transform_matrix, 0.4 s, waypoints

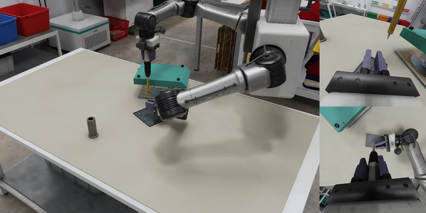R 541 -14 320, -4 -11 -99, -93 38 0, 28. L 537 21 85, 95 -30 -6, -30 -95 0, 12. Base. Camera 228 1299 899, 17 -83 -53, -98 -19 -1
right matrix: -0.377 -0.925 -0.039 0.541 -0.919 0.379 -0.107 -0.014 0.114 -0.004 -0.993 0.320; gripper: 0.028
left matrix: 0.054 -0.297 0.953 0.537 -0.021 -0.955 -0.297 0.021 0.998 -0.004 -0.058 0.085; gripper: 0.012
base: 0.000 0.000 0.000

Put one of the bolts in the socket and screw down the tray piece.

right matrix: -0.378 -0.925 -0.040 0.528 -0.919 0.380 -0.106 -0.091 0.114 -0.003 -0.994 0.350; gripper: 0.000
left matrix: 0.053 -0.297 0.953 0.538 -0.021 -0.955 -0.296 0.020 0.998 -0.004 -0.057 0.085
